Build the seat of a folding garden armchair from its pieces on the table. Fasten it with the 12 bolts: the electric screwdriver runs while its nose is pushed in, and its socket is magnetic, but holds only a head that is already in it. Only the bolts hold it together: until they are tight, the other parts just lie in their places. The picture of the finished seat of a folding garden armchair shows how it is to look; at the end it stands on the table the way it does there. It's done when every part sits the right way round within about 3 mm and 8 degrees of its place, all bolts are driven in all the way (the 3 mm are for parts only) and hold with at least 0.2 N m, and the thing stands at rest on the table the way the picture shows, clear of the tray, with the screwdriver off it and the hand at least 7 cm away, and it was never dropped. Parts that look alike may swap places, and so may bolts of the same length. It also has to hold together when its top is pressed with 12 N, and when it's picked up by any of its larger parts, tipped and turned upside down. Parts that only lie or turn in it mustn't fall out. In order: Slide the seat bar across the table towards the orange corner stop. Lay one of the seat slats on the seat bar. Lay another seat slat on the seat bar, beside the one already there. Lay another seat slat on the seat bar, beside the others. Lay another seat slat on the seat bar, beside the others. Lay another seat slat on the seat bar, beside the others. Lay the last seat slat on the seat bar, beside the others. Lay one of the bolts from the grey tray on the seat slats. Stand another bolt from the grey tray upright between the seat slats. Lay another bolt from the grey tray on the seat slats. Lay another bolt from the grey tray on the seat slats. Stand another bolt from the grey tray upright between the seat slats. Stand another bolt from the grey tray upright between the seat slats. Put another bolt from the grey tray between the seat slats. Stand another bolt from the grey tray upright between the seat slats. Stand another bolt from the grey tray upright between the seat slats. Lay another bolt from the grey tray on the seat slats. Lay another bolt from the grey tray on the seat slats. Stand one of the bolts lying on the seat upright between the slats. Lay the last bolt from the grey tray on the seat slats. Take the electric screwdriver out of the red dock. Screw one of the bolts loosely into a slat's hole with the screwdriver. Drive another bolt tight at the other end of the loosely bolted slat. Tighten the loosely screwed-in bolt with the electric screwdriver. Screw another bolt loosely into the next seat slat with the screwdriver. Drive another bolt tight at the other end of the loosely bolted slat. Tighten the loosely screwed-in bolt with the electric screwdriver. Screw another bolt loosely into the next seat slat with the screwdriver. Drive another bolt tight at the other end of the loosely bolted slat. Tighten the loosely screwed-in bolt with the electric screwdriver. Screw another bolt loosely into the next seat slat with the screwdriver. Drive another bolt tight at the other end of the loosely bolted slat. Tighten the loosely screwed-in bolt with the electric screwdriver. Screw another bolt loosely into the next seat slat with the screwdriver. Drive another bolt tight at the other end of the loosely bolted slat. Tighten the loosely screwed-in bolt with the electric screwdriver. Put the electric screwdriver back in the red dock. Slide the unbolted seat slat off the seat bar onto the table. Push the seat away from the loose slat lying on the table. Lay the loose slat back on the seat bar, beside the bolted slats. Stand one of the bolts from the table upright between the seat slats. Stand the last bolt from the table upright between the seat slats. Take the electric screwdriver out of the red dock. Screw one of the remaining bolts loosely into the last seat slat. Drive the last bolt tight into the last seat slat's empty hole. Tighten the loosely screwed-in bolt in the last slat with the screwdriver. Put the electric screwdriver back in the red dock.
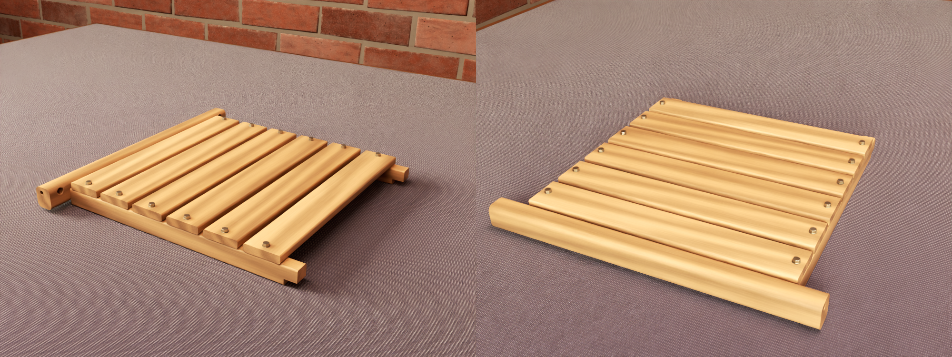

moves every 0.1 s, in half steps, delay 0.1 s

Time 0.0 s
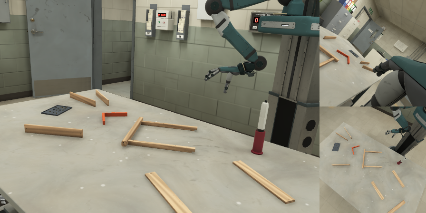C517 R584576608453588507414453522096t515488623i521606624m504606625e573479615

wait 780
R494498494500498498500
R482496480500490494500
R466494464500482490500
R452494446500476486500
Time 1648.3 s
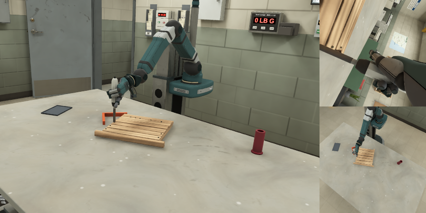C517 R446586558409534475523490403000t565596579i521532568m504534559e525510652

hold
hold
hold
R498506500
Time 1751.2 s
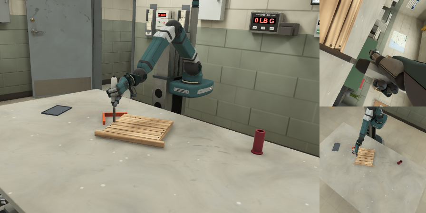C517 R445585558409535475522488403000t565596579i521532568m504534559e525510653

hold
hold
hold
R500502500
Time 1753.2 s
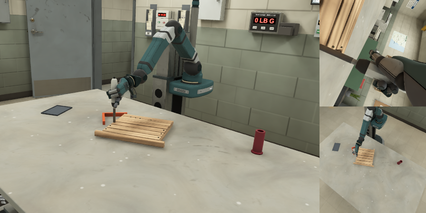C517 R446587558410535475522488403000t565596579i521532568m504534559e525510652

hold
R498510500
hold
hold
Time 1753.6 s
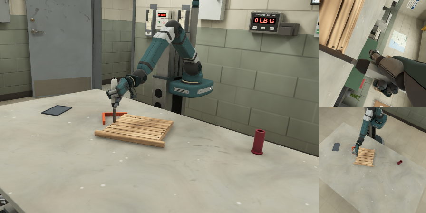C517 R446587558410535475522488403000t565596579i521532568m504534559e525511652

R500508502
hold
hold
hold
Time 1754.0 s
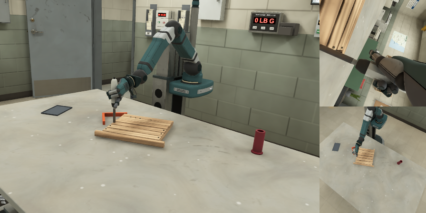C517 R446587558410535475522488403000t565596579i521532568m504534559e525511652

hold
R500510502
hold
R498508500
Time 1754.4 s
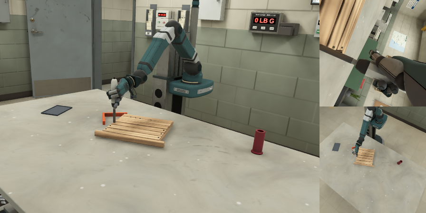C517 R446587558410535475522488403000t565596579i521532568m504534559e525511652

R498508500
hold
hold
R498510502
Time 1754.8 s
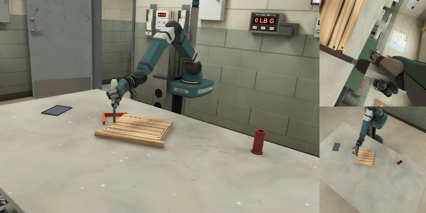C517 R446588558410535475522488403000t565596579i521532569m504534560e525511652

R496510504
hold
hold
hold
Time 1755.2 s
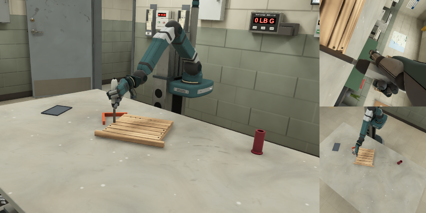C517 R446588558410535475522488403000t565596579i521532568m504534559e525511652

hold
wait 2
R500510502
hold
hold
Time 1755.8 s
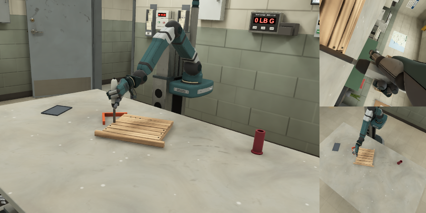C517 R446588558410535475522488403000t565596579i521532568m504534559e525511652

R498510500
hold
hold
hold
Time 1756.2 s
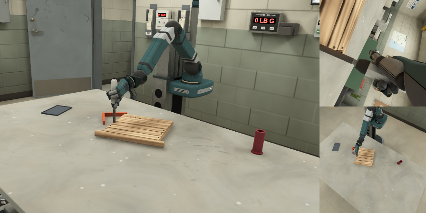C517 R446588558410535475522488403000t565596579i521532568m504534559e525511652

R500512502
hold
hold
hold
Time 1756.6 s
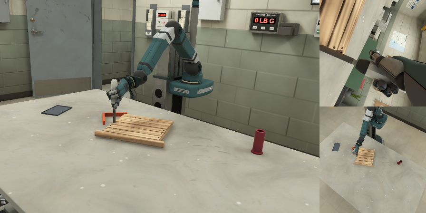C517 R446588558410535475522488403000t565596579i521532568m504534559e525511652

hold
hold
hold
hold
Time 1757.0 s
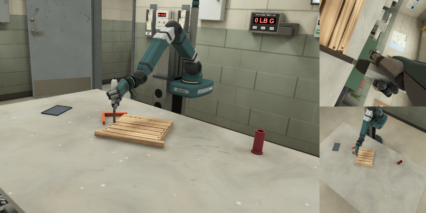C517 R446588558410535475522488403000t565596579i521532568m504534559e525511652

hold
hold
hold
hold
hold
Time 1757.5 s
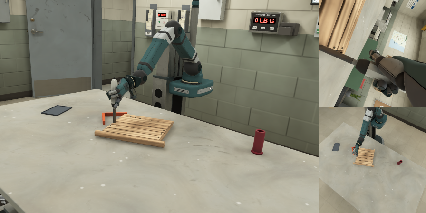C517 R446588558410535475522488403000t565596579i521532568m504534559e525511652

hold
hold
hold
hold
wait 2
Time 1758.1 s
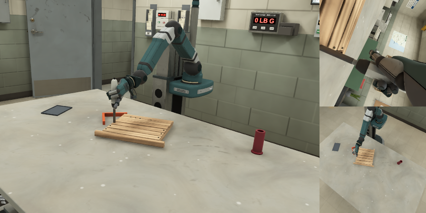C517 R446588558410535475522488403000t565596579i521532568m504534559e525511652

hold
hold
hold
hold
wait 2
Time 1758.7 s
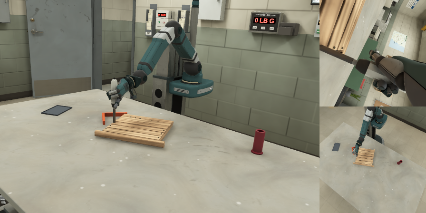C517 R446588558410535475522488403000t565596579i521532568m504534559e525511652

hold
hold
hold
hold
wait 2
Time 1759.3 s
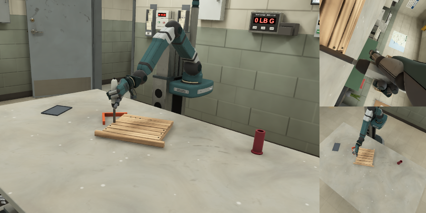C517 R446588558410535475522488403000t565596579i521532568m504534559e525511652

hold
hold
hold
hold
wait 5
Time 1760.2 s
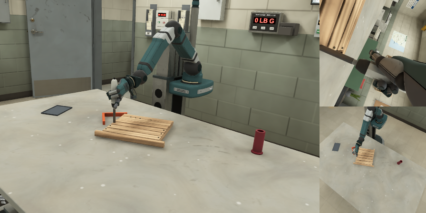C517 R446588558410535475522488403000t565596579i521532568m504534559e525511652

hold
hold
hold
hold
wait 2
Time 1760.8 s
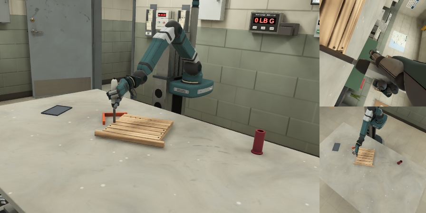C517 R446588558410535475522488403000t565596579i521532568m504534559e525511652

hold
hold
hold
hold
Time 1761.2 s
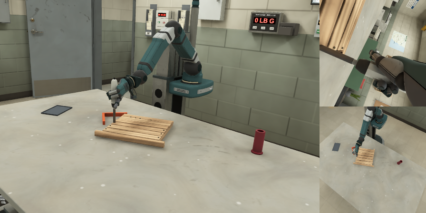C517 R446588558410535475522488403000t565596579i521532568m504534559e525511652

hold
hold
hold
hold
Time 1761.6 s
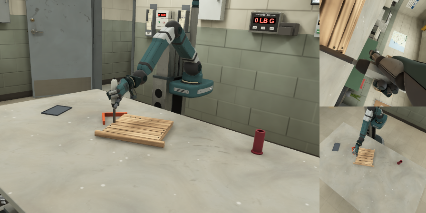C517 R446588558410535475522488403000t565596579i521532568m504534559e525511652

hold
hold
hold
hold
hold
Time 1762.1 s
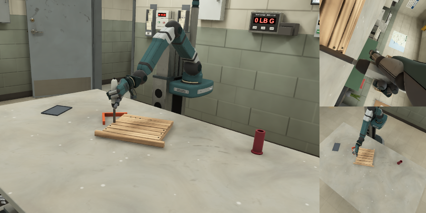C517 R446588558410535475522488403000t565596579i521532568m504534559e525511652

hold
hold
hold
hold
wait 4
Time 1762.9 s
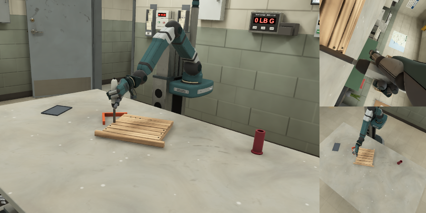C517 R446588558410535475522488403000t565596579i521532568m504534559e525511652

hold
hold
hold
hold
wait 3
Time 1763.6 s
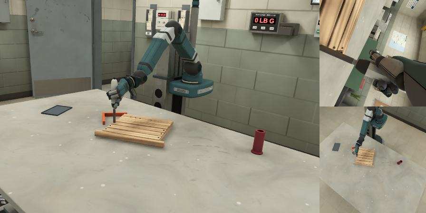C517 R446588558410535475522488403000t565596579i521532568m504534559e525511652

hold
hold
hold
hold
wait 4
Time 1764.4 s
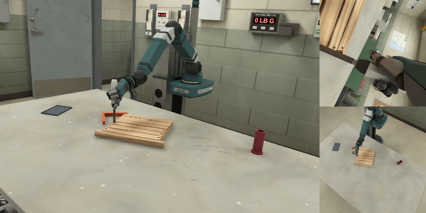C517 R446588558410535475522488403000t565596579i521532568m504534559e525511652

hold
hold
hold
hold
hold
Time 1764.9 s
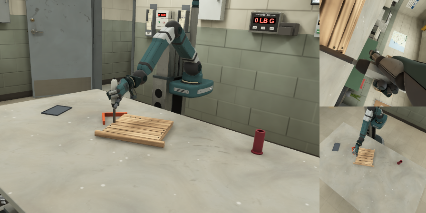C517 R446588558410535475522488403000t565596579i521532568m504534559e525511652

hold
hold
hold
hold
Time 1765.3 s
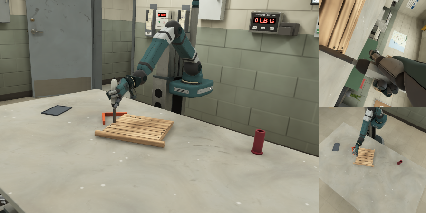C517 R446588558410535475522488403000t565596579i521532568m504534559e525511652

hold
hold
hold
hold
hold
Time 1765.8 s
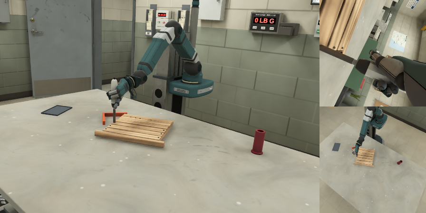C517 R446588558410535475522488403000t565596579i521532568m504534559e525511652

hold
hold
hold
hold
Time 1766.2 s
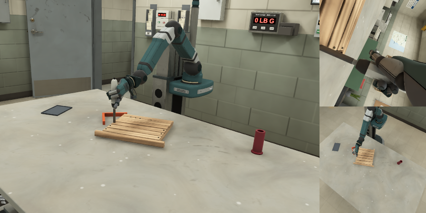C517 R446588558410535475522488403000t565596579i521532568m504534559e525511652

R504504494506496506500
R510496482514492512500
R516494472522488516500
R520498466526486518500
